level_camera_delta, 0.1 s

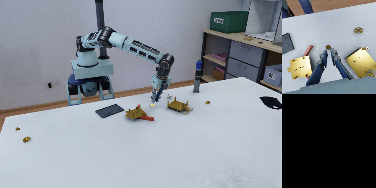R 79 604 1194, -17 93 32, 88 0 48, 15. Base. Camera 663, 0 43 90, 100 1 0

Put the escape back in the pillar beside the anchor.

R499502501500501500500 B500500500
